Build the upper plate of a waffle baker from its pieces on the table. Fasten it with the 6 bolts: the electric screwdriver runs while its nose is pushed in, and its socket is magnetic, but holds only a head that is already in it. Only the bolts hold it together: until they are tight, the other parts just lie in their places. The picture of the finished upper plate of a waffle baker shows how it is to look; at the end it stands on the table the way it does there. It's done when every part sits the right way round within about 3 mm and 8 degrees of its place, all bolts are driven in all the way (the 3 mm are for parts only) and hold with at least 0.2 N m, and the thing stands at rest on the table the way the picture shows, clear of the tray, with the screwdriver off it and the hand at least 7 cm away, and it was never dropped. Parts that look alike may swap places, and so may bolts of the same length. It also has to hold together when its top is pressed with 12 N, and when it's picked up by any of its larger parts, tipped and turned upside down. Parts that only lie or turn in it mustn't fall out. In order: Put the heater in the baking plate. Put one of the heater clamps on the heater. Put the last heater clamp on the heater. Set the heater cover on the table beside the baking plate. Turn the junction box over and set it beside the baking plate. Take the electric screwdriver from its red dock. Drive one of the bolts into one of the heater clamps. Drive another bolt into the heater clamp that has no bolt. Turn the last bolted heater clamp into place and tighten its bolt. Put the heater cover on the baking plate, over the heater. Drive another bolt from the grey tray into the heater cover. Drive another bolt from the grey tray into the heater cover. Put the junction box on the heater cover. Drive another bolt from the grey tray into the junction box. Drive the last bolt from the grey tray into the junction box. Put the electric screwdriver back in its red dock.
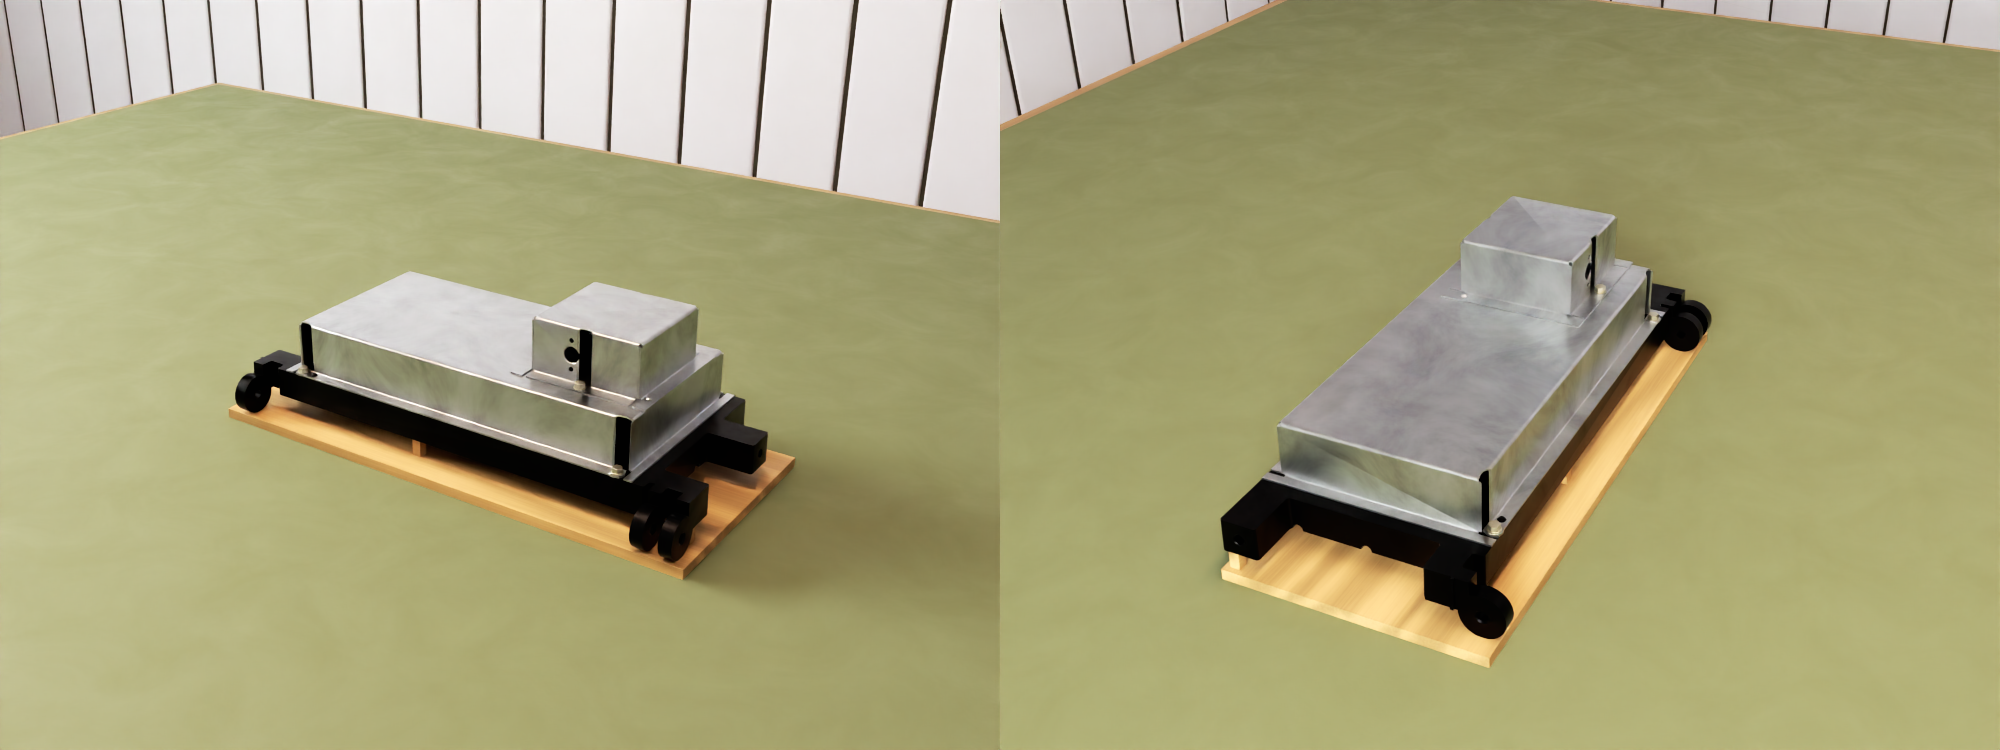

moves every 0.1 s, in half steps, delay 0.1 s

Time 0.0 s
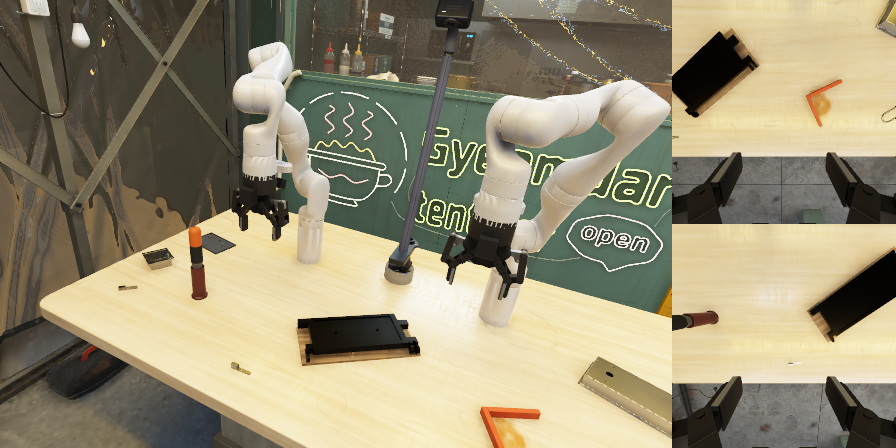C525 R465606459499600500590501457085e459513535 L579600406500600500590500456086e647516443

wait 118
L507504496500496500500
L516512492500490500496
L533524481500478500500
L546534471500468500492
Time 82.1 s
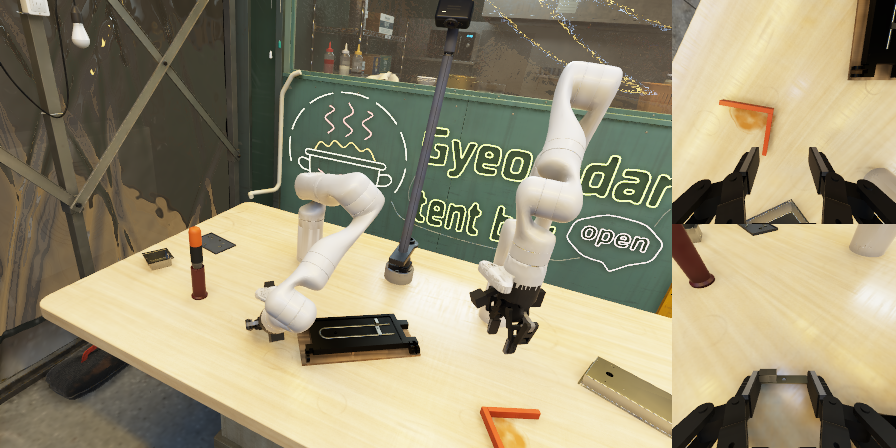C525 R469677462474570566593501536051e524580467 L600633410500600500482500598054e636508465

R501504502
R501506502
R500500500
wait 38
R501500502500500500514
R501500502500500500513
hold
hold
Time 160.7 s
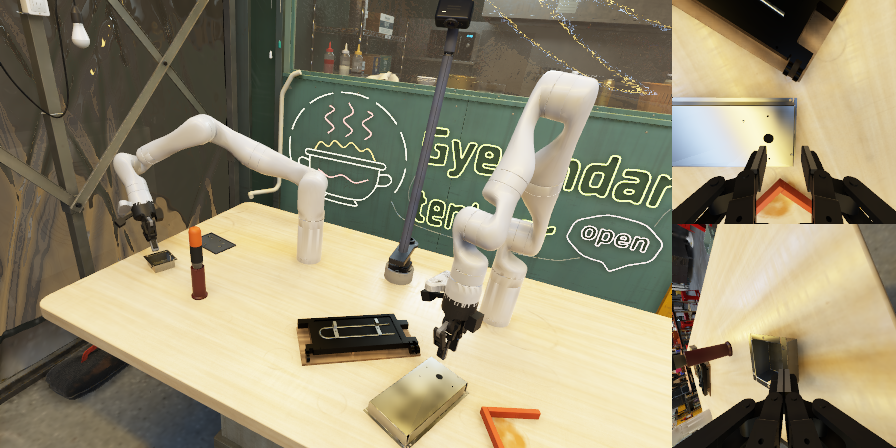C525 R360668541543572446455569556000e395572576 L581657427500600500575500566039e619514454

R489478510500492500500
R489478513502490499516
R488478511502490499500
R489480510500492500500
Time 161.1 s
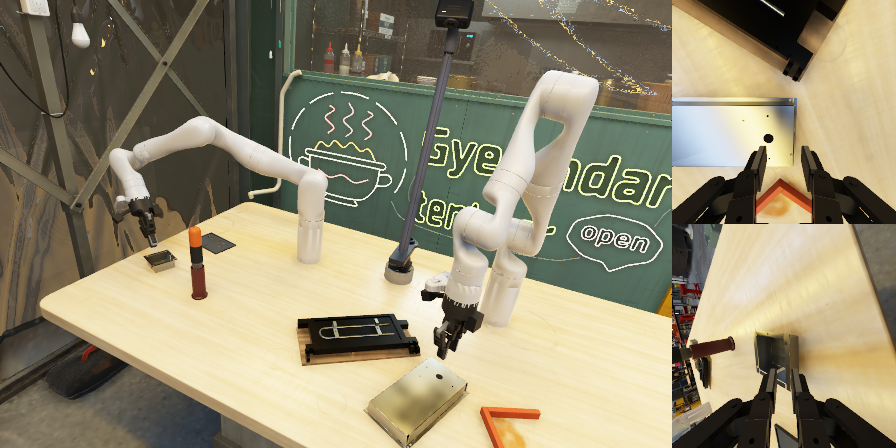C525 R359664543546572449452569554026e394574576 L581657427500600500575500566039e619514454

R494488505500494500500
hold
hold
hold
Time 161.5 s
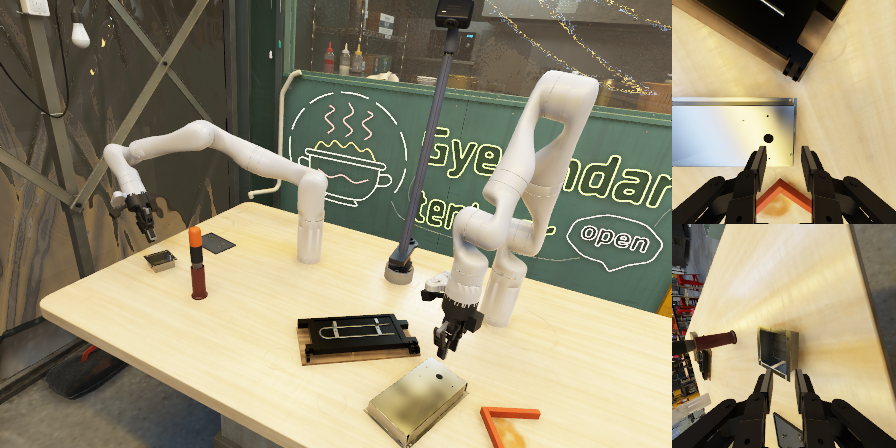C525 R357661544548573451449569552024e393577576 L581657427500600500575500566039e619513454

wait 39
R502502499
R503506496
R504514491
R507520487
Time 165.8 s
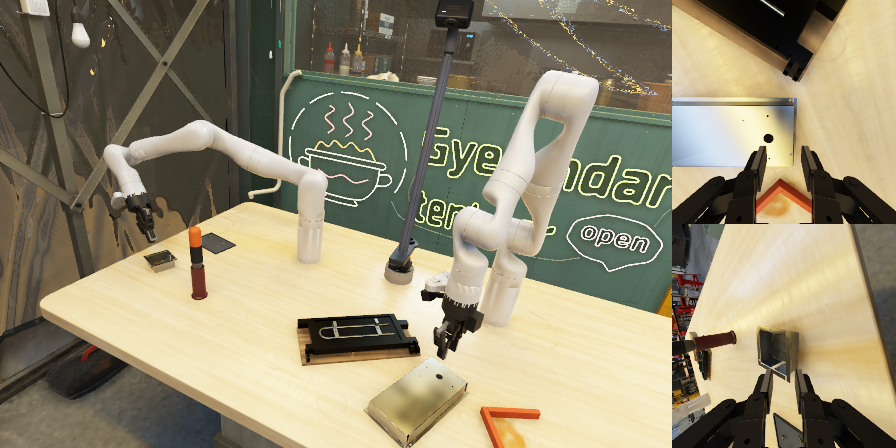C525 R357661544548573451450569552024e393577575 L581657427500600500575500566039e619514454

R510526488499500498500
R510526488
R511526490
R510520488
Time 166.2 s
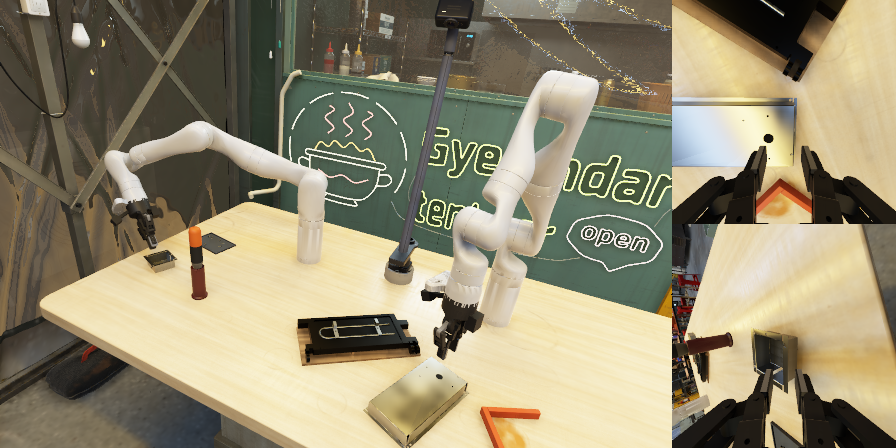C525 R359666541549572451450569552024e392578574 L581657427500600500575500566039e619514454

R507516492
R505510493
R504508495
R504504498
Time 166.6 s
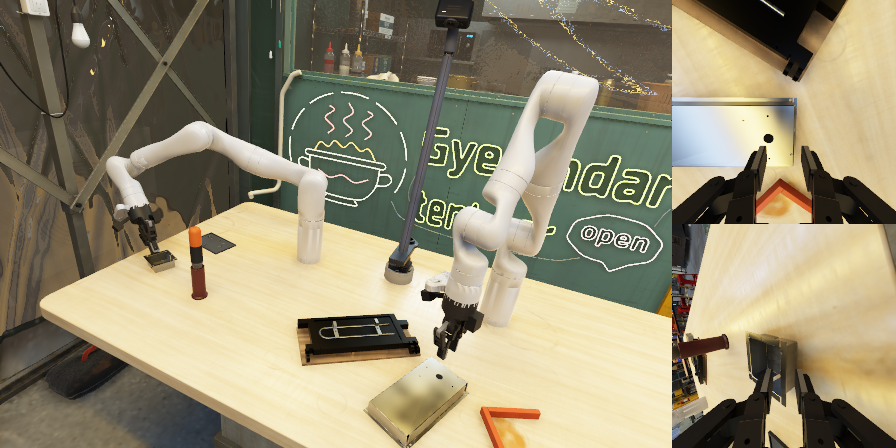C525 R361670539549572451450569552024e392577573 L581657427500600500575500566039e619514454

R503502496
hold
hold
hold
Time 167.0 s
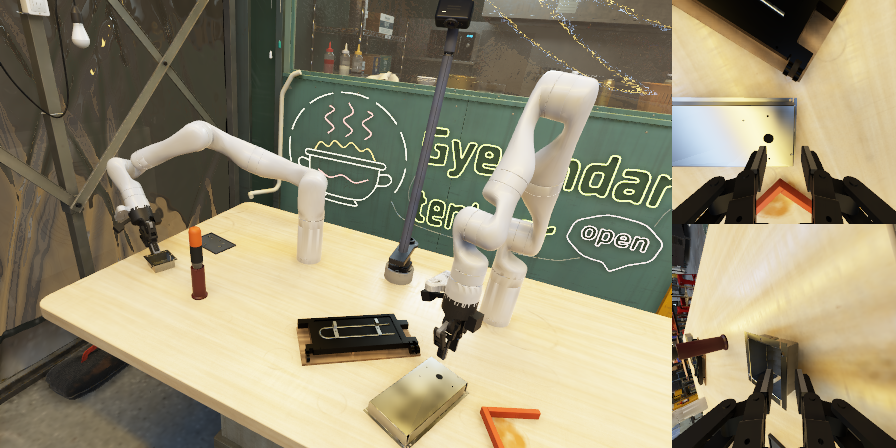C525 R361671539549572451450569552024e392577573 L581657427500600500575500566039e619514454

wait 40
R500500500500502500476
hold
hold
hold
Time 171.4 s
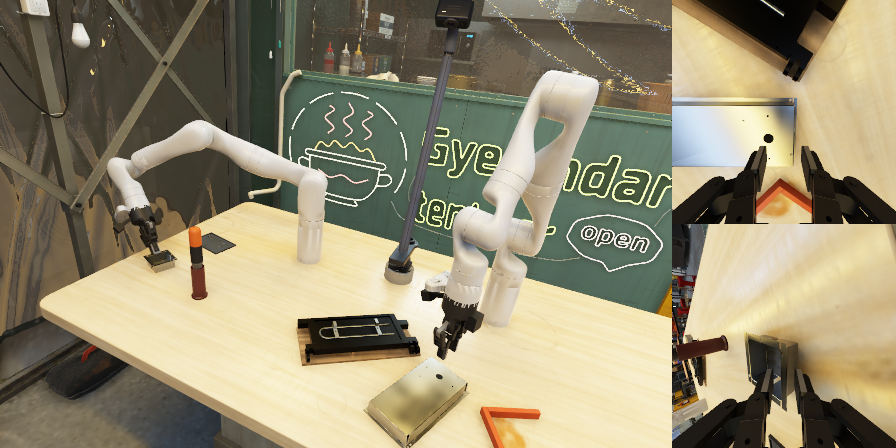C525 R361671539548572450451569553014e393576573 L581657427500600500575500566039e619514454

hold
hold
hold
hold
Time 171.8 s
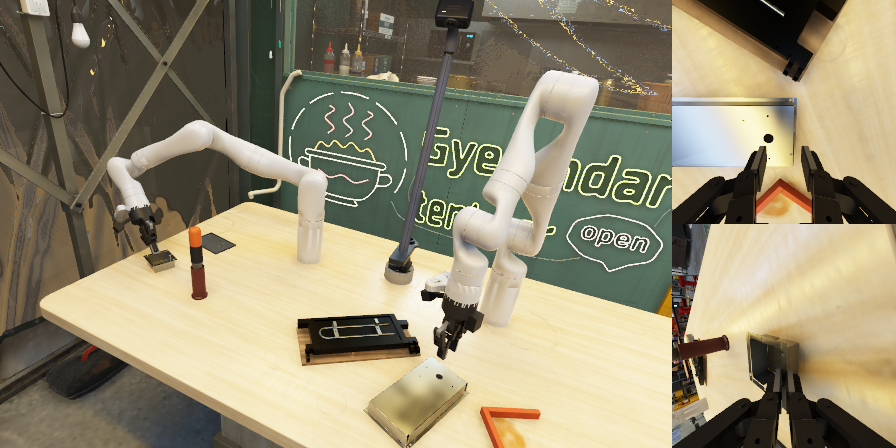C525 R361670539549572450451570552004e393577573 L581657427500600500575500566039e619514454

hold
hold
hold
hold
hold
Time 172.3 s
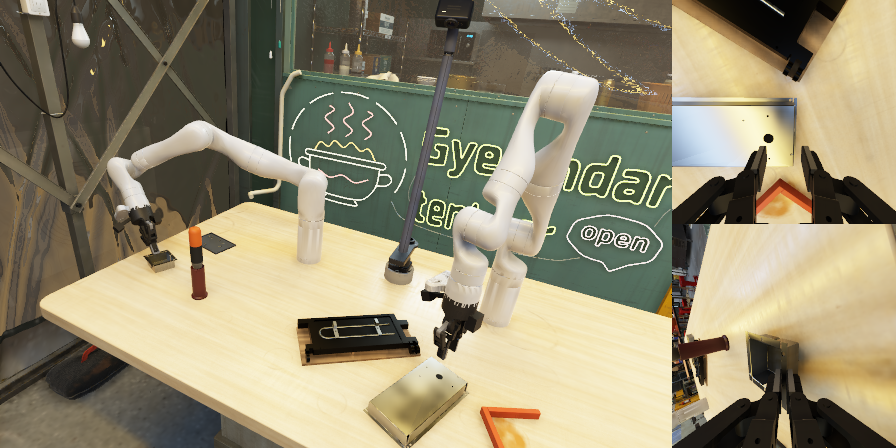C525 R361670539549572450451570552004e392577573 L581657427500600500575500566039e619514454

hold
hold
hold
hold
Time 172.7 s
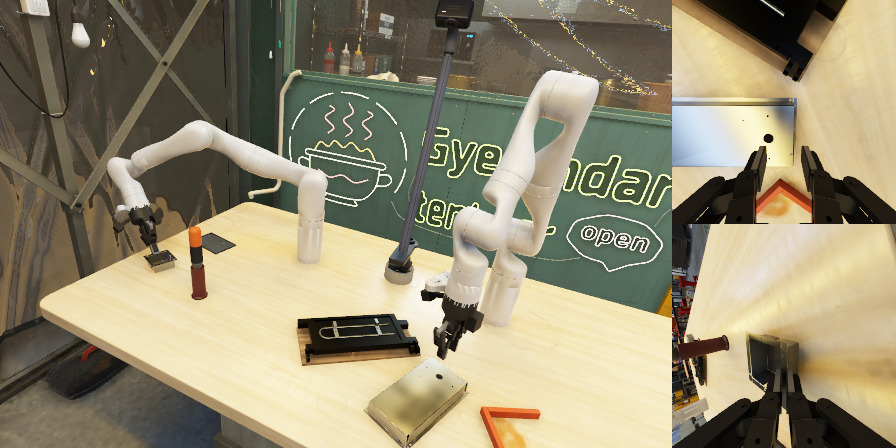C525 R361670539548572450451570552004e393577573 L581657427500600500575500566039e619514454

hold
hold
hold
hold
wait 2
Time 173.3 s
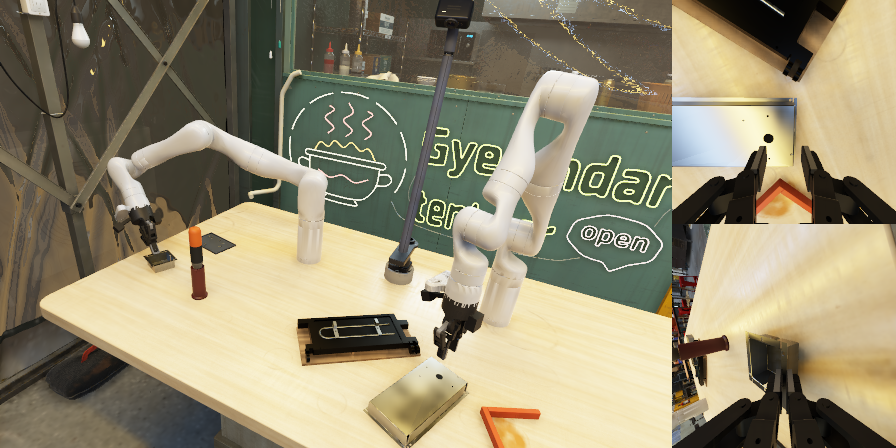C525 R361670539548572450451570552003e393577573 L581657427500600500575500566039e619514454

R502504499
hold
hold
hold
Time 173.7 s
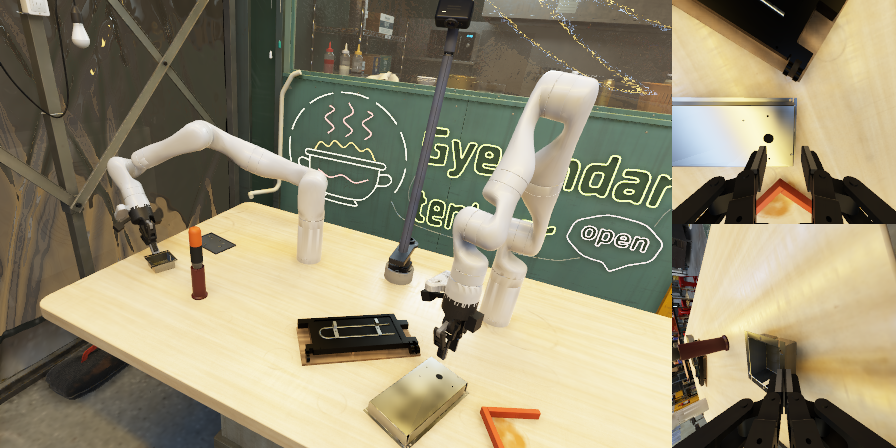C525 R361670539548572450450569553000e393577574 L581657427500600500575500566039e619514454

hold
hold
hold
hold
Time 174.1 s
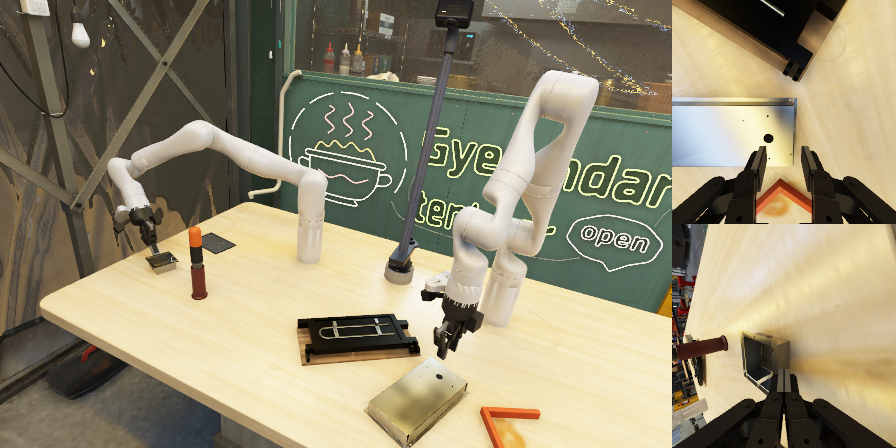C525 R361671539548572450451569553000e393577573 L581657427500600500575500566039e619514454

hold
hold
hold
hold
hold
hold
hold
hold
hold
hold
hold
hold
hold
hold
hold
hold
hold
hold
hold
hold
hold
hold
hold
hold
R500498500
R500500500
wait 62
R498498501500500500514
R498496501500500500511
